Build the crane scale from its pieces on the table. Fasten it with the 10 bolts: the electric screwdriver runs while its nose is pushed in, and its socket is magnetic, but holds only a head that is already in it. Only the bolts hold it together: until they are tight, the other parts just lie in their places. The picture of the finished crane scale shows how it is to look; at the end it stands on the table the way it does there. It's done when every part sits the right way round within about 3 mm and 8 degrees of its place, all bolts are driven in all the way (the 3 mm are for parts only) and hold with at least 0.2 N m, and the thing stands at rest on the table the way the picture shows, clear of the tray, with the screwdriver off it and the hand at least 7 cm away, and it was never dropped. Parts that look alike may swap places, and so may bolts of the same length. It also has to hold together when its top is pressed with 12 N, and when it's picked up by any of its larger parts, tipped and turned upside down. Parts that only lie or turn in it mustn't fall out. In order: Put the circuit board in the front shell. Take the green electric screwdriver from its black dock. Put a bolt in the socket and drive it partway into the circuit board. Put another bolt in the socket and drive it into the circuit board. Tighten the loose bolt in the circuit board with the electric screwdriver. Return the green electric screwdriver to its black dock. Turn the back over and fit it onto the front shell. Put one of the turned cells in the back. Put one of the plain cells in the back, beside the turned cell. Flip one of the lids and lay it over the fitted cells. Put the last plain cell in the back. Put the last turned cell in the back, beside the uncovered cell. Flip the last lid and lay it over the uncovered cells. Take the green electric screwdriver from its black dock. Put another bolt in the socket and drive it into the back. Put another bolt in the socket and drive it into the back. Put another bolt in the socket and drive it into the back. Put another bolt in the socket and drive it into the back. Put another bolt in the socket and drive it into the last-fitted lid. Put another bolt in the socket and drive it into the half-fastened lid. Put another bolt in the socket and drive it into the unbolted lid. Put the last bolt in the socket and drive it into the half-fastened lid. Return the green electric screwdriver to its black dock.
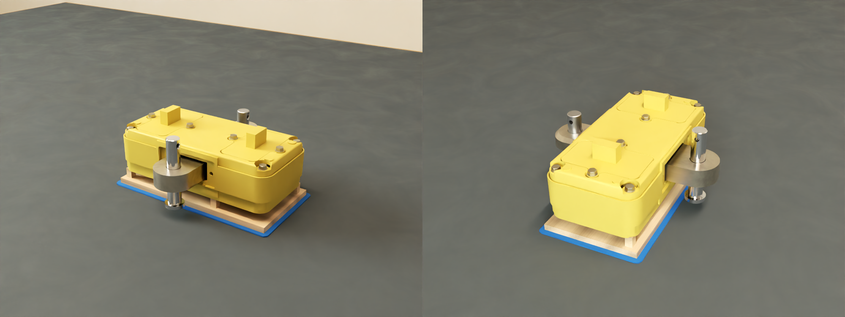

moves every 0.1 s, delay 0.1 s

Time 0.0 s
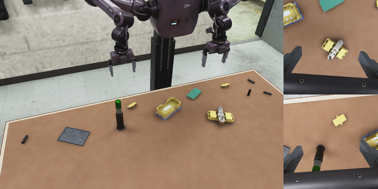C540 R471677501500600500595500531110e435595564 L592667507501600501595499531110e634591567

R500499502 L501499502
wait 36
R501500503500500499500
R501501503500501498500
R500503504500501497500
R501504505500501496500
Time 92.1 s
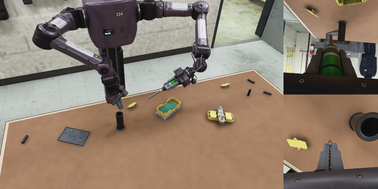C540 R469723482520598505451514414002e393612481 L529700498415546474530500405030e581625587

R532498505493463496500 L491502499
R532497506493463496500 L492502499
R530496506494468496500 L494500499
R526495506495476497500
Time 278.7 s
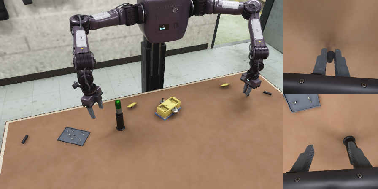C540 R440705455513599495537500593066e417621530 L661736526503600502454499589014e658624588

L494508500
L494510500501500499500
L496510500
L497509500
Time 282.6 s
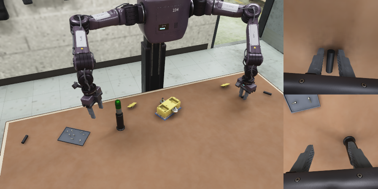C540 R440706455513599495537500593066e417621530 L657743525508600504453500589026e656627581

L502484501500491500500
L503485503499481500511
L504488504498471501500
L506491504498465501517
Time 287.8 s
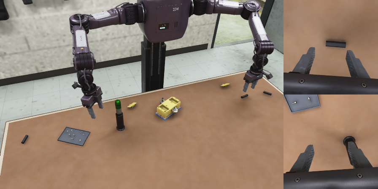C540 R440706455513599495537500593066e417620530 L664729528499600501412500453060e659627595

L495513499500500500503
L493519498
L494521497
L496519499
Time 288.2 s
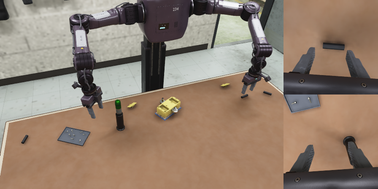C540 R440706455513599495537500593066e417620530 L662734527499600501412500453060e659629593

L498514500499500500495
L500508501
L500503502
L500500501500500500505
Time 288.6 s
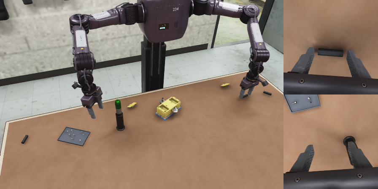C540 R440706455513599495537500593066e417620530 L661741527499600500412500453063e658632590

hold
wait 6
L500499501500500500492
hold
hold
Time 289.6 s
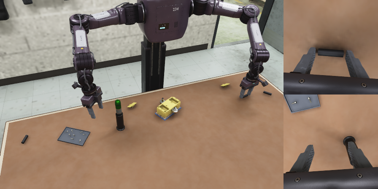C540 R440706455513599495537500593066e417620530 L661741527499600501412500453058e658632590

L500500501
hold
L500500501500500500492
hold
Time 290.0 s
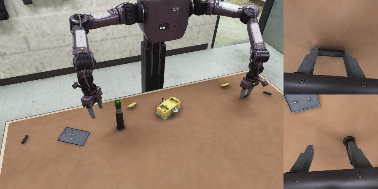C540 R440706455513599495537500593066e417620530 L661741527499600501412500453049e658632590

hold
hold
L500499501500500500492
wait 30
L500498501
L500493501
L499485501
L496476501
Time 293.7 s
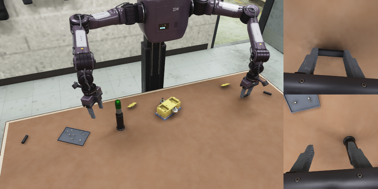C540 R440706455513599495537500593066e417620530 L661739527499600501412500453048e658632591

L491469501500501500500
L483464498500502500500
L475466496500504500500
L465477494500508500500
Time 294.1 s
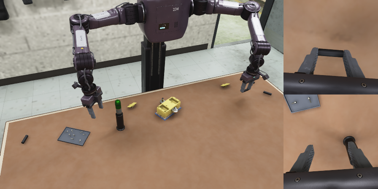C540 R440705455513599495537500593066e417620530 L657727526499600500411500455048e659627594

L457489493500512500500e497495483
L453495492500515500500
L453498492500517500500
L452500493501517500500
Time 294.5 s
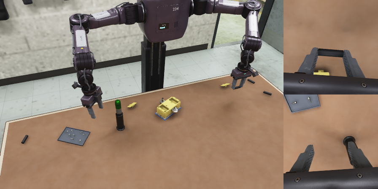C540 R440706455513599495537500593066e417620530 L640720523500600500405500470048e658625590

L451501493500517501500
L451501493500517501500
L451500494500516501500e485500467
L451500493500516500500
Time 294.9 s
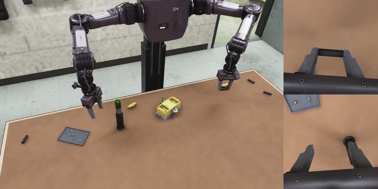C540 R440706455513599495537500593066e417620530 L618720519500600501400500496048e654626578

L451499492500517500500e478495463
Re502501497 L451500491500517501500e474492462
L450500491500516501500
L451500492500516500500
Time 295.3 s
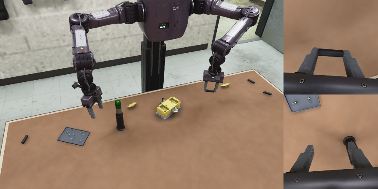C540 R440705455514599495537500593066e417620530 L596720515500600501402500522048e645624562

L451500492499517500500
L452501493499517500500
L452500492500517501500
L451499491500517501500e459499473
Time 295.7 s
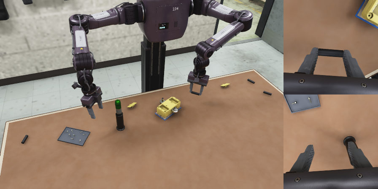C540 R440706455513599495537500593066e417620530 L574721511501600501411500546048e631625548

L451499491500516500500e454491475
Re502499497 L457499493499514500500e456488480
L464498496500512500500
L476498498500509501500
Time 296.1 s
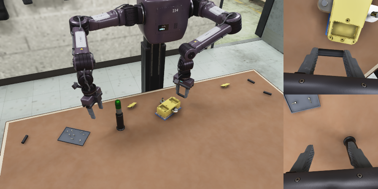C540 R440706455513599495537499593066e417622530 L553721507501600501425500566048e613622538

L486501500500505501500
L494499500
hold
hold
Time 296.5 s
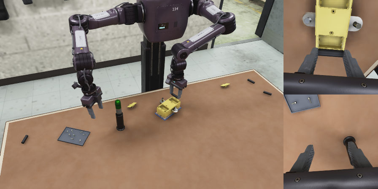C540 R440706455513599495537500593066e417620530 L545721506500600502431499572048e606622536

hold
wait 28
L498503498
L495508495499500499500
L494512494
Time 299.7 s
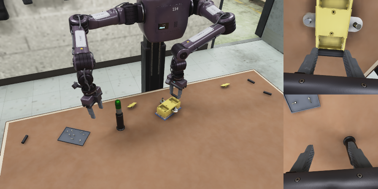C540 R440706455513599495537500593066e417620530 L545722505500600501431499572048e605622535

L495513494
L497511497
L499509500
L500507501
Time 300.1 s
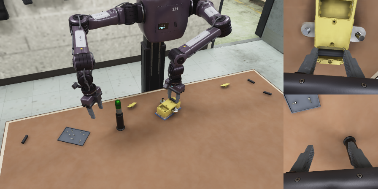C540 R440706455513599495537499593066e417620530 L543727502501600501431500572048e601626534

L500506501
hold
L500501501
hold
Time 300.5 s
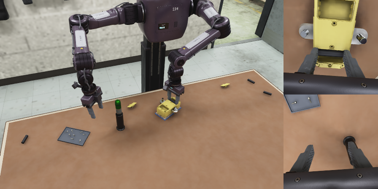C540 R440706455513599495537500593066e417620530 L543730502501600501431500572048e600627534

hold
hold
hold
hold
L500501501500500500515
L500501501500500500506
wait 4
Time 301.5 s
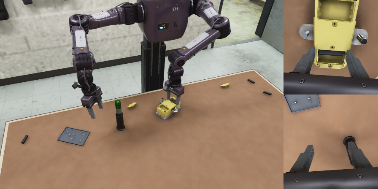C540 R440706455513599495537500593066e417620530 L542730502501600501431500572055e600627534

hold
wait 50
L502495502
L504488502
L516483504
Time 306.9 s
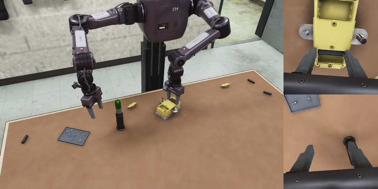C540 R440706455513599495537500593066e417620530 L543729502501600501431500572054e600627534

L532483507499500500504
L543489509499499500500
L549495510500498500500
L550499510
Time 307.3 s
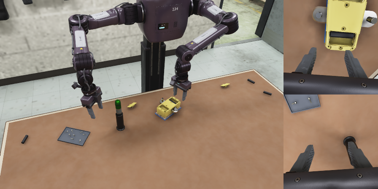C540 R440706455514599495537499593066e417620530 L554723505501600500430501572054e612622538

L549500509500499500500
L550500510500498500500
L551499511500498500500
L551499510500498500500e529493525
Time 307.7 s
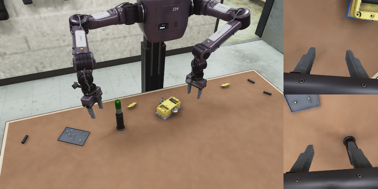C540 R440706455514599495537499593066e417620530 L576723508501600500429500570058e630620547

L551500509500498500503
L551500510500498500500
L551500511500498500500
L550500512
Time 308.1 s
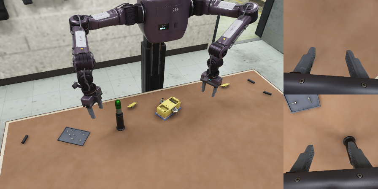C540 R440706455514599495537500593066e417621530 L599723512500600500426500568058e643617560

L549500512500498499496
L550500511e514497525
Re502496497 L551499511500498500500
L551499510500498500506
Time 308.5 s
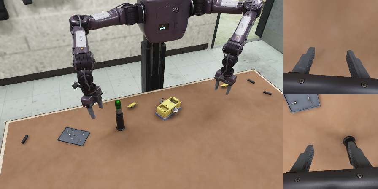C540 R440706455513599495537499593066e417621530 L620723517501600500425501566061e652617574

L550499510500498500500e511507524
L550500511500498500500
L551499511500498499500
L551499511500498499500
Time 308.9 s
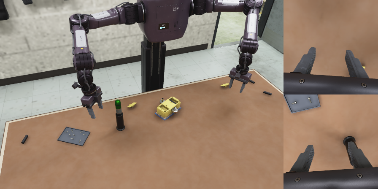C540 R440706455513599495537500593066e417620530 L642723521500600500423500564057e657618585

L550498510500498500500
L550498510500498500505
L550499511
L551500511500498499500
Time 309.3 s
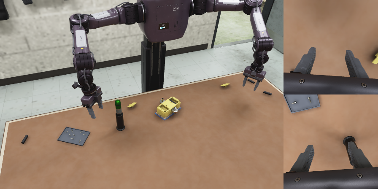C540 R440706455513599495537500593066e417620530 L665722525500600500421500561057e659618592

L550499511499498499503e500509499
L549500510499498500500
L549502511500498500500
L543504508
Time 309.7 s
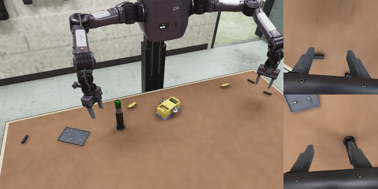C540 R440705455513599495537500593066e417619530 L687722530500600500419500559062e659621592

L535508507500499499500
L520512505
L506514503
L500509501
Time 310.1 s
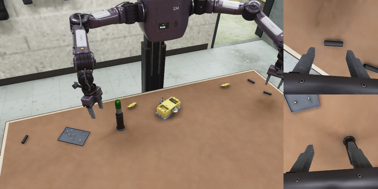C540 R440706455513599495537500593066e417619530 L702726533500600500418500558060e657625585

hold
hold
hold
hold
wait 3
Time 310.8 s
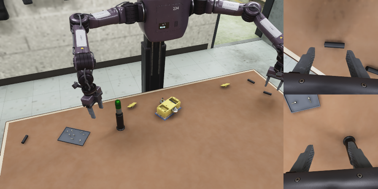C540 R440705455513599495537500593066e417619530 L702729532501600500418501558060e657626585

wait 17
L499501502500500500503
L498508503500499501500
L496516505500498501500
L496520505
L497520504500499500503
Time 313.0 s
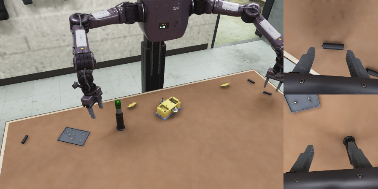C540 R440706455513599495537500593066e417619530 L701733533500600500418500557060e656628584

L497516503500499500495
L498511501
L500505501500500500500
L500501501500500500505
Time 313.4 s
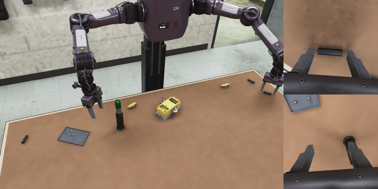C540 R440705455513599495537500593066e417619530 L701740534500600500417500556063e656632583

hold
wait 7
L499499501500500500492
hold
hold
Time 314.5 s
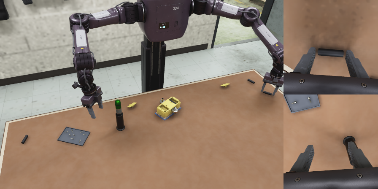C540 R440705455513599495537500593066e417619530 L701741534500600501417499556058e655633582

hold
L499499501500500500492
hold
hold
